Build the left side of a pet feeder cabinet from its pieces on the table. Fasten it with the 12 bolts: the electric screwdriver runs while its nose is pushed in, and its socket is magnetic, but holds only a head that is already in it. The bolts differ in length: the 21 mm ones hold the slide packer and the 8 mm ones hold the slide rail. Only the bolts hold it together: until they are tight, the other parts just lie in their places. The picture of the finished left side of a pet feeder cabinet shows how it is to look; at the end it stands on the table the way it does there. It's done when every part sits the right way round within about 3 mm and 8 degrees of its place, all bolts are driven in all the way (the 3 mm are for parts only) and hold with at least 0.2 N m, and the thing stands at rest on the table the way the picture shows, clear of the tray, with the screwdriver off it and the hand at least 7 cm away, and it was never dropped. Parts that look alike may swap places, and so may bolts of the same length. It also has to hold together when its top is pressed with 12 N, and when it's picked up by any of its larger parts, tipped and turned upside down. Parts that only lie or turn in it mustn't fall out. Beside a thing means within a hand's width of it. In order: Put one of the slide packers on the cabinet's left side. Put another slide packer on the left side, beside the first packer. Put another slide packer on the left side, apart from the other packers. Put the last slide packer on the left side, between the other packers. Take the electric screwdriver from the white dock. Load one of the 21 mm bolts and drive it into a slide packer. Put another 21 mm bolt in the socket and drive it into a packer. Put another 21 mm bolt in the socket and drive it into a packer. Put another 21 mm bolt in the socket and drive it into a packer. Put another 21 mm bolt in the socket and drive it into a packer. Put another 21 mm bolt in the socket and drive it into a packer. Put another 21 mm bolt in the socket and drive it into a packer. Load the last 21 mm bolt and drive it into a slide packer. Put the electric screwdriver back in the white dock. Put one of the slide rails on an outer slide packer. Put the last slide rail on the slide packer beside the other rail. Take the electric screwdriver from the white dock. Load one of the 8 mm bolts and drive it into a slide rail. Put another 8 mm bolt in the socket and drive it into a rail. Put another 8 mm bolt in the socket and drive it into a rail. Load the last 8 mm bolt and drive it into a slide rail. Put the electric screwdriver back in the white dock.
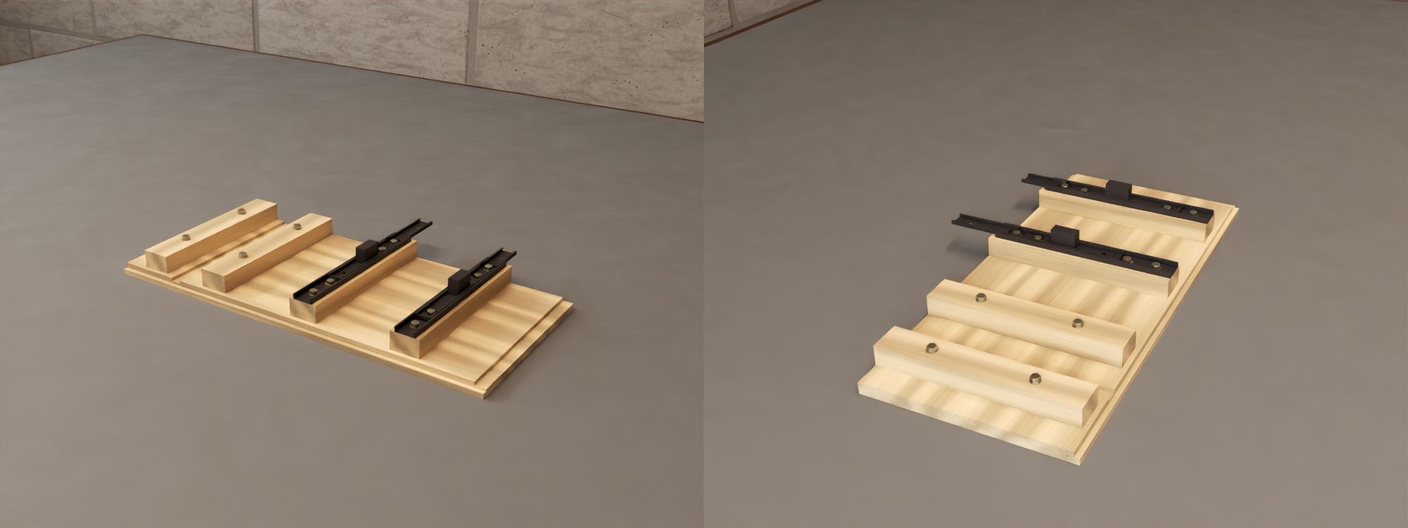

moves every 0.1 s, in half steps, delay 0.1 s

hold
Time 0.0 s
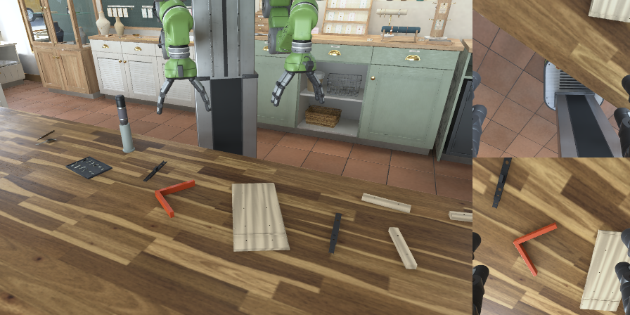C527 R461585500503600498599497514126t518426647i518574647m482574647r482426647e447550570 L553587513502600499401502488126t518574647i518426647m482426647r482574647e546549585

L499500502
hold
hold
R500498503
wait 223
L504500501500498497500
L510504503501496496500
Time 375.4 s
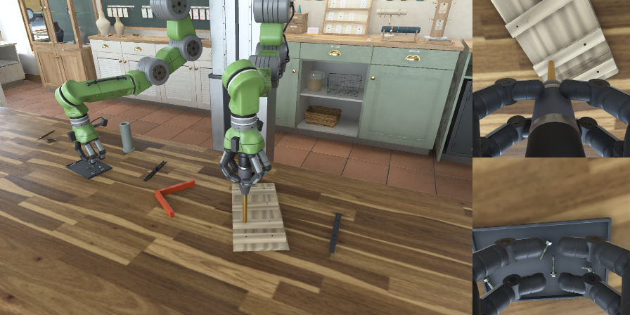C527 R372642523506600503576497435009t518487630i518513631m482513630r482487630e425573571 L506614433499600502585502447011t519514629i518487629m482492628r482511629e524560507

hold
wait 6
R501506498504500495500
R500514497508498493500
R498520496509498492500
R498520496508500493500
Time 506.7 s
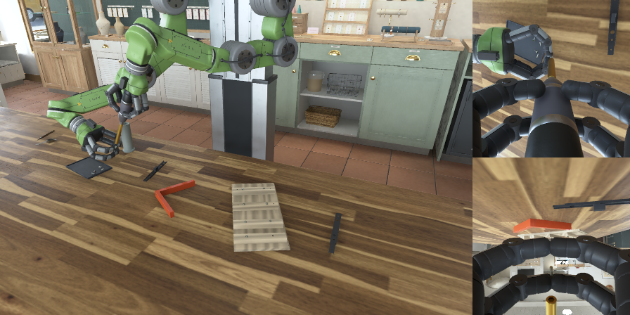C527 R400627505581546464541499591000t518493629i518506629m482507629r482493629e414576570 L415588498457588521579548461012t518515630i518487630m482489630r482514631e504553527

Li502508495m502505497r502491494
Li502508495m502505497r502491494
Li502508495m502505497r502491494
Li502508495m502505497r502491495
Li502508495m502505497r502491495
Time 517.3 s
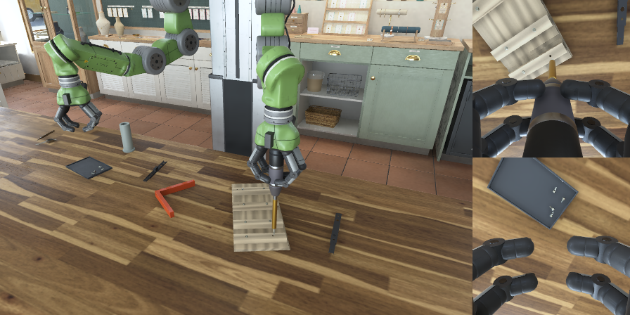C527 R375606508504600498600496499026t518479630i518521631m482521631r482479630e424561565 L523605418498600500585502447011t519514630i518487630m482489630r482514630e529557494

L498498509i503508495m503505497r503491495
L500500510i503508495m503505497r503491495
L500502510i503508495m503505497r503491495
L499502507i503508495m503505497r503491495
L499502504i503508495m503505497r503491495
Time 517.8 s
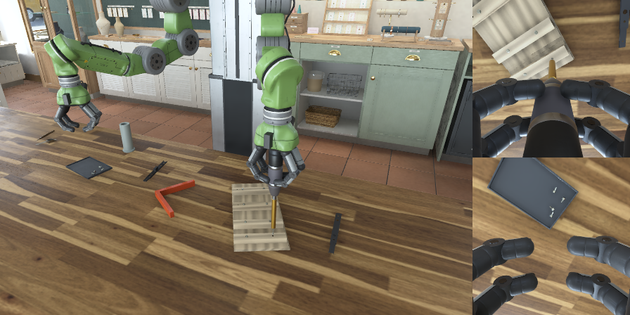C527 R375606508504600498600496499026t518479630i518521631m482521631r482479630e424561565 L523606419498600500585502447011t519514630i518487630m482489630r482514630e529558495

L499504502i503508495m503505497r503491495
L500504503i503508495m503505497r503491495
L500502503i503508495m503505497r503491495
L500504503i503508495m503505497r503491495
L500506503i503508495m503505497r503491495
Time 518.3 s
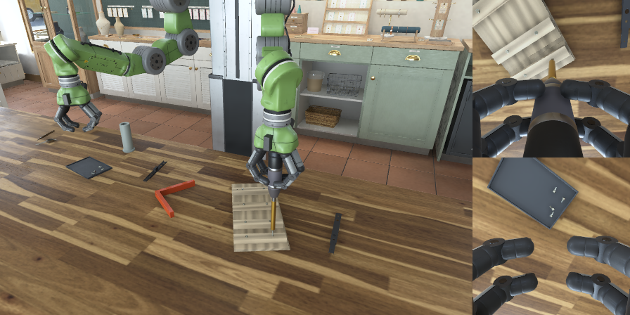C527 R375606508504600498600496499026t518479630i518521631m482521631r482479630e424561565 L523607419498600500585501447012t519514630i518487630m482489630r482514630e529559496

L500496503i503508495m503505497r503491495
Li503508495m503505497r503491495
Li503508495m503505497r503491495
Li503508495m503505497r503491495
Li503508495m503505497r503491495
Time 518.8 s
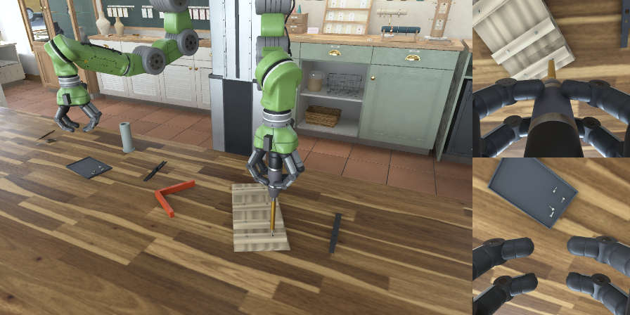C527 R375606508504600498600496499026t518479630i518521631m482521631r482479630e424561565 L523607419498600500585502447012t519514630i518487630m482489630r482514630e529559495

Li503508495m503505497r503491495
Li503508495m503505497r503491495
L500492503i503508495m503505497r503491495
L500488503i503508495m503505497r503491495
L500486503i503508495m503505497r503491495
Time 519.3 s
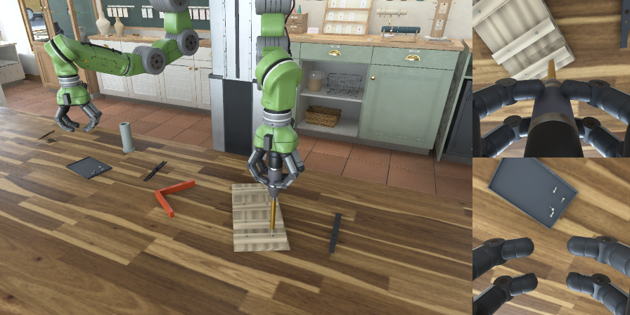C527 R375606508504600498600496499026t518479630i518521631m482521631r482479630e424561565 L523606419498600500585502447012t519514630i518487630m482489630r482514630e529558496

L500486503i503508495m503505497r503491495
L500488503i503508495m503505497r503491495
Li503508495m503505497r503491495
Li503508495m503505497r503491495
L499496502i503508495m503505497r503491495
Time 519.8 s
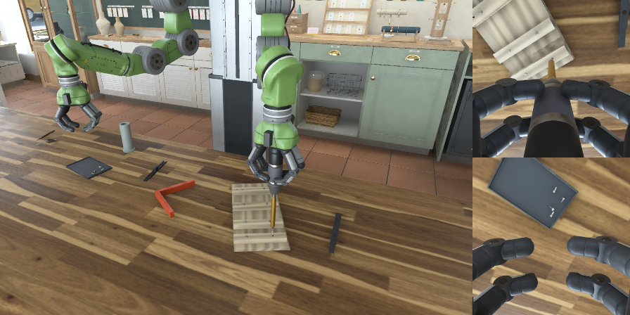C527 R375606508504600498600496499026t518479630i518521631m482521631r482479630e424561565 L523605419498600500585502447012t519514630i518487630m482489630r482514630e529558495

Li503508495m503505497r503491495
Li503508495m503505497r503491495
Li503508495m503505497r503491495
Li503508495m503505497r503491495
Li503508495m503505497r503491495
Li503508495m503505497r503491495
Li503508495m503505497r503491495
Li503508495m503505498r503491496
Li503508495m503505498r503491496
L503498502i503508495m503505497r503491495
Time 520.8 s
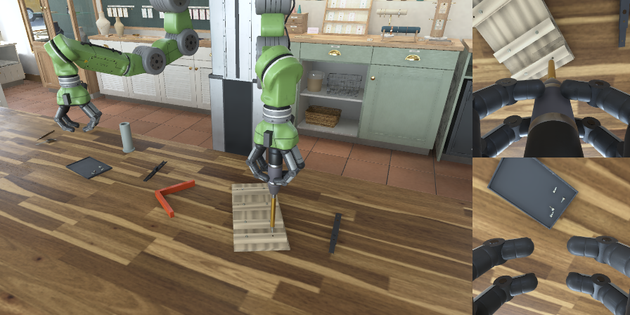C527 R375606508504600498600496499026t518479630i518521631m482521631r482479630e424561565 L523605419498600500585502447012t519514630i518487630m482489630r482514630e529558495

L503500502i503508495m503505497r503491495
L504502501i503508495m503505497r503491495
L502502501i503508495m503505497r503491495
L502502501i503508495m503505497r503491495
L500502503i503508495m503505497r503491495
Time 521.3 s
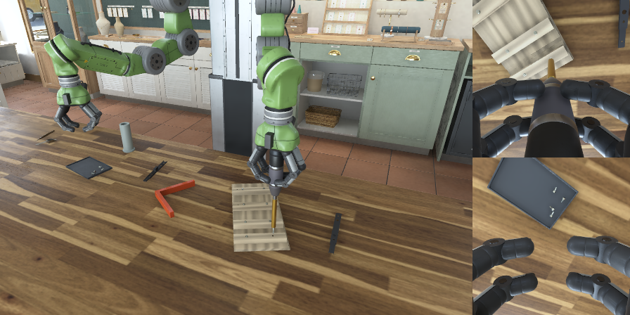C527 R375606508504600498600496499026t518479630i518521631m482521631r482479630e424561565 L523606419498600500585502447012t519514630i518487630m482489630r482513631e529558495

L500504503i503508495m503505497r503491495
L500504503i503508495m503505497r503491495
L500504503i503508495m503505497r503491495
L500506503i503508495m503505497r503491495
L500496503i503508495m503505497r503491495
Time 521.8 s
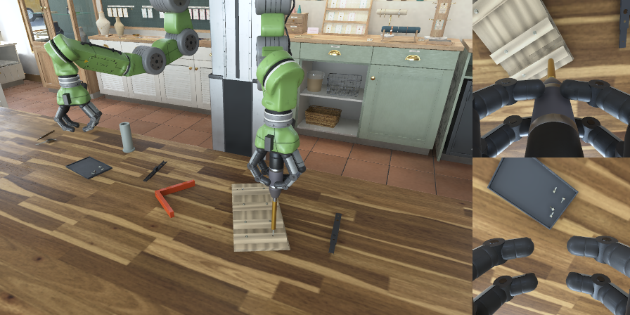C527 R375606508504600498600496499026t518479630i518521631m482521631r482479630e424561565 L523607419498600500585501447012t519514629i518487630m482489630r482513631e529559495

Li503508495m503505497r503491495
Li503508495m503506497r503491495
Li503508496m503506497r503491495
Li503508496m503506497r503491495
Li503508496m503506497r503491495
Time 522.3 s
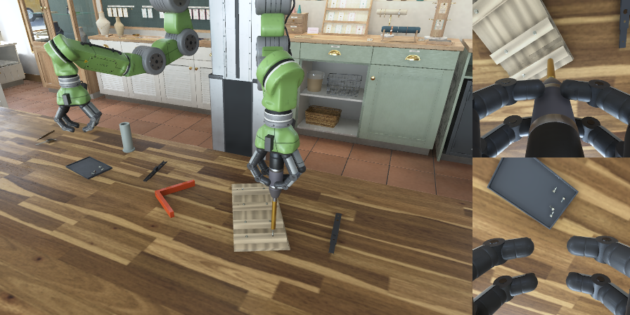C527 R375606508504600498600496499026t518479630i518521631m482521631r482479630e424561565 L523607419498600500585502447012t519514629i518487630m482489630r482513631e529559495

Li503508496m503506497r503491495
L500494503i503508496m503506497r503491495
L500488503i503508495m503506497r503491495
L500484503i503508495m503506497r503491495
L500484503i503508495m503506497r503491495
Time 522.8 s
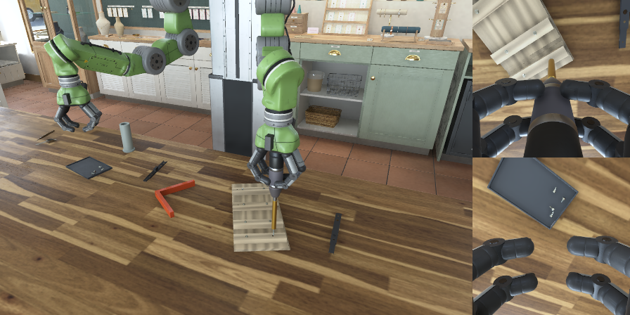C527 R375606508504600498600496499026t518479630i518521631m482521631r482479630e424561565 L523606419498600500585502447012t519514629i518487630m482489630r482513631e529558495

L500488503i503508495m503506497r503491495
Li503508495m503506497r503491495
Li503508495m503506497r503491495
Li503508496m503506497r503491495
Li503508496m503506497r503491495
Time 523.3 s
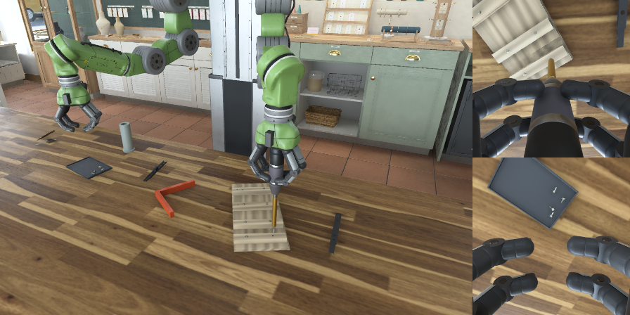C527 R375606508504600498600496499026t518479630i518521631m482521631r482479630e424561565 L523605419498600500585502447012t519514629i518487630m482489630r482513631e529557495

Li503508496m503506497r503491495
Li503508496m503506497r503491495
Li503508495m503506497r503491495
Li503508495m503506497r503491495
Li503508496m503506497r503491495
Li503508496m503506497r503491495
Li503508496m503506497r503491495
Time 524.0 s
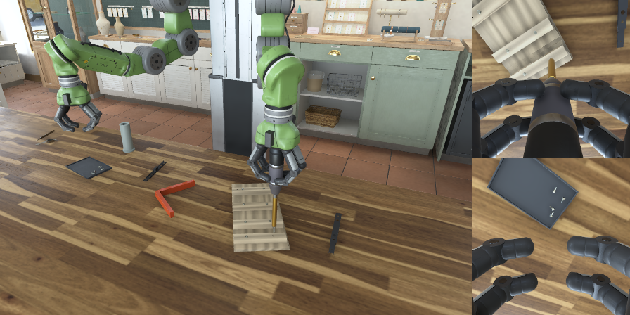C527 R375606508504600498600496499026t518479630i518521631m482521631r482479630e424561565 L523605419498600500585502447012t519514630i518487630m482489630r482513631e529557495

Li503508496m503506497r503491495
Li503508496m503506497r503491495
Li503508496m503506497r503491495
Li503508496m503506497r503491495
Li503508496m503506497r503491495
Li503508496m503506497r503491495
Li503508496m503506497r503491495
Lt499497498i503508495m503506496r503491495
Li503508495m503506496r503491495
Li503508495m503506496r503491495
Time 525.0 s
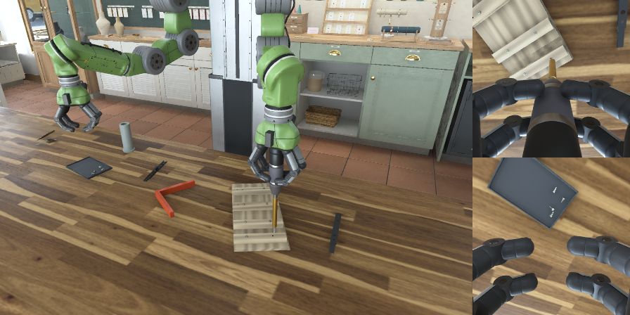C527 R375606508504600498600496499026t518479630i518521631m482521631r482479630e424561565 L523605419498600500585502447012t519514630i518487630m482489630r482513631e529557495

Li503508496m503506497r503491495
Li503508496m503506497r503491495
Li503508496m503506497r503491495
Li503508496m503506497r503491495
Li503508496m503506497r503491495
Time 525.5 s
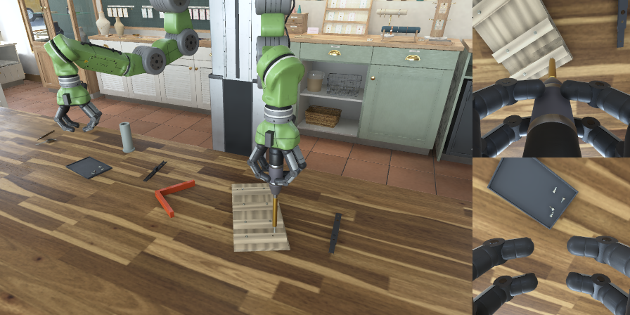C527 R375606508504600498600496499026t518479630i518521631m482521631r482479630e424561565 L523605419498600500585502447012t518515630i518487630m482488630r482513631e529557495

Li503508496m503506497r503491495
Li503508496m503506497r503491495
Li503508495m503506496r503491494
Li503508496m503506496r503491495
Lt500497499i503508496m503506496r503491495
Li503508496m503506497r503491495
Li503508496m503506497r503491495
Li503508495m503506496r503491494
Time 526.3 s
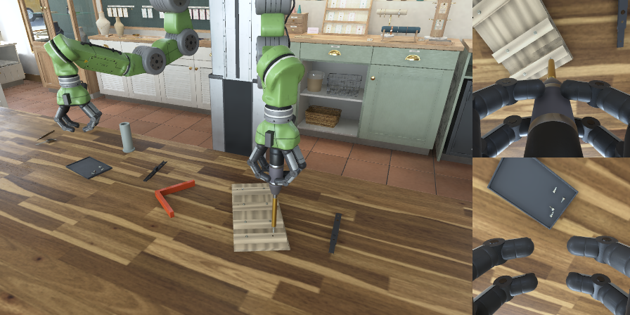C527 R375606508504600498600496499026t518479630i518521631m482521631r482479630e424561565 L523605419498600500585502447012t519514630i518487630m482489630r482513631e529557495

Li503508495m503506496r503491495
Li503508495m503506496r503491495
Li503508495m503506496r503491495
Li503508496m503506497r503491495
Li503508496m503506497r503491495
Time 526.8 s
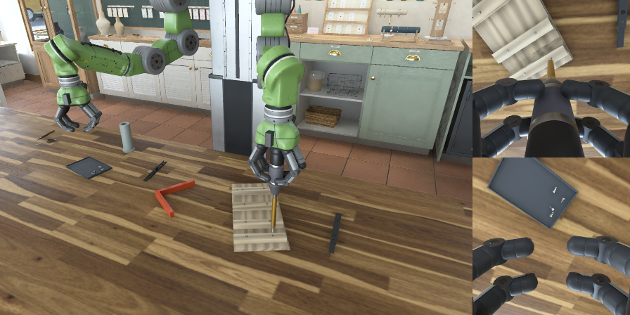C527 R375606508504600498600496499026t518479630i518521631m482521631r482479630e424561565 L523605419498600500585502447012t519514630i518487630m482489630r482513631e529557495

Li503508496m503506497r503491495
Li503508495m503506496r503491495
Lt500497498i503508495m503506496r503491495
Li503508495m503506496r503491495
Li503508495m503506497r503491495
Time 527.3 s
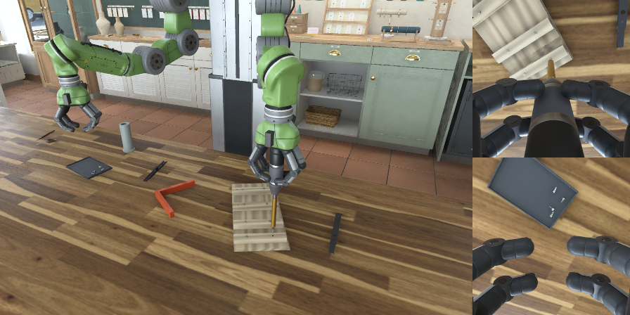C527 R375606508504600498600496499026t518479630i518521631m482521631r482479630e424561565 L523605419498600500585502447012t519514630i518487630m482489630r482513631e529557495

Li503508495m503506497r503491495
Li503508495m503506497r503491495
Li503508495m503506496r503491495
Li503508495m503506496r503491495
Li503508495m503506496r503491495
Li503508495m503506497r503491495
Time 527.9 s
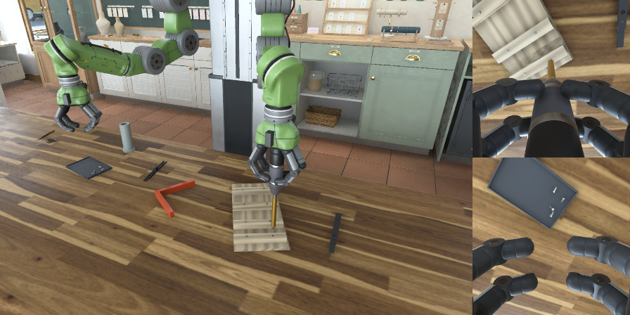C527 R375606508504600498600496499026t518479630i518521631m482521631r482479630e424561565 L523605419498600500585502447012t519514630i518487630m482489630r482513631e529557495

Li503508495m503506497r503491495
Li503508495m503506497r503491495
Li503508495m503506496r503491495
Li503508495m503506496r503491495
Li503508495m503506496r503491495
Li503508495m503506497r503491495
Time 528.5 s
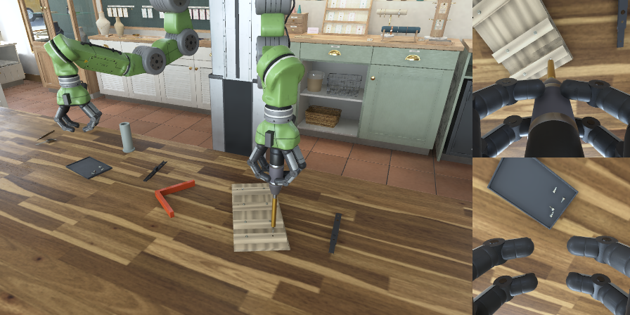C527 R375606508504600498600496499026t518479630i518521631m482521631r482479630e424561565 L523605419498600500585502447012t519514630i518487630m482489630r482513631e529557495

Li503508495m503506497r503491495
Li503508495m503506497r503491495
Li503508495m503506496r503491495
Li503508495m503506496r503491495
Li503508495m503506496r503491495
Li503508495m503506497r503491495
Li503508495m503506497r503491495
Li503508496m503506497r503491495
Li503508496m503506497r503491495
Li503508495m503506496r503491495
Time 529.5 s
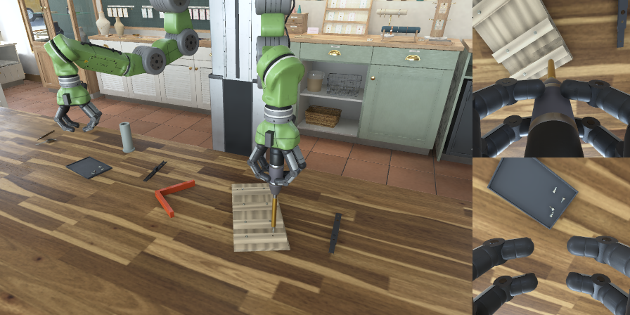C527 R375606508504600498600496499026t518479630i518521631m482521631r482479630e424561565 L523605419498600500585502447012t519514630i518487630m482489630r482513631e529557495

Li503508495m503506496r503491495
Li503508495m503506496r503491495
Li503508495m503506497r503491495
Li503508495m503506497r503491495
Li503508495m503506497r503491495
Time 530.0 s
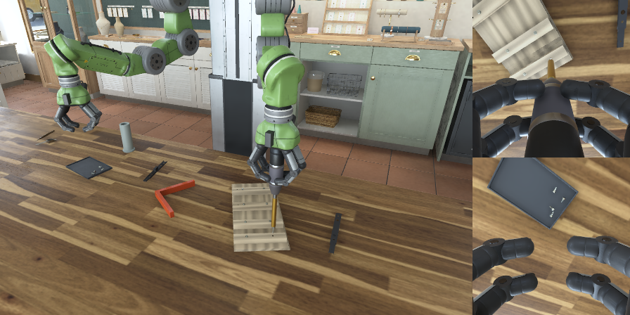C527 R375606508504600498600496499026t518479630i518521631m482521631r482479630e424561565 L523605419498600500585502447012t519514630i518487630m482489630r482513631e529557495

Li503508495m503506496r503491495
Li503508495m503506496r503491495
Li503508495m503506496r503491495
Li503508496m503506497r503491495
L499498502i503508496m503506497r503491495
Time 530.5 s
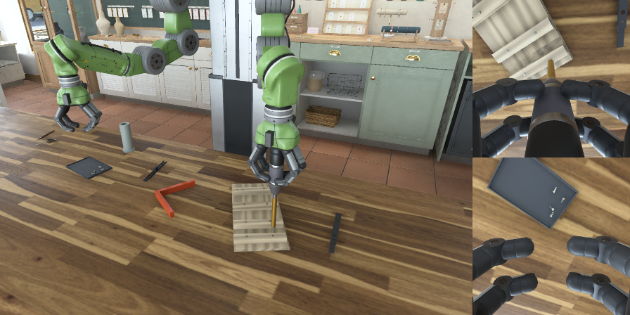C527 R375606508504600498600496499026t518479630i518521631m482521631r482479630e424561565 L523605419498600500585502447012t519514630i518487630m482489630r482513631e529557495

L499500502i503508496m503506497r503491495
L500502500i503508495m503506496r503491495
L502502501i503508495m503506496r503491495
L500502503i503508495m503506496r503491495
L500504503i503508495m503506497r503491495
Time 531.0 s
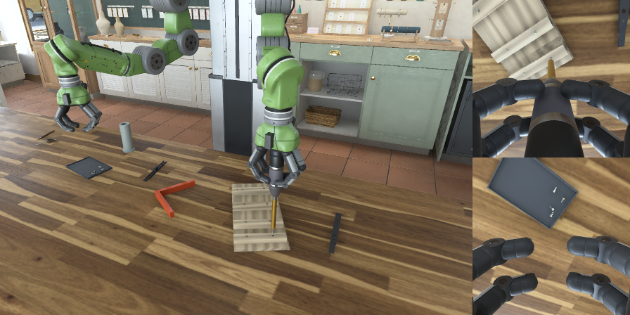C527 R375606508504600498600496499026t518479630i518521631m482521631r482479630e424561565 L523606419498600500585502447012t519514630i518487630m482489630r482513631e529558495

L500504503i503508495m503506497r503491495
L500504503i503508496m503506497r503491495
L500504503i503508495m503506496r503491495
L500504503i503508495m503506496r503491495
L500504503i503508495m503506496r503491495
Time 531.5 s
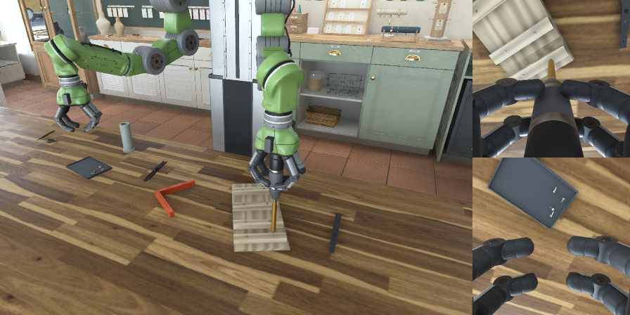C527 R375606508504600498600496499026t518479630i518521631m482521631r482479630e424561565 L523608419498600500585502447012t519514630i518487630m482489630r482513631e529559495

L499506504i503508496m503506497r503491495
L499506504i503508496m503506497r503491495
L499506502i503508495m503506497r503491495
L499504502i503508495m503506496r503491495
L500502503i503508495m503506496r503491495
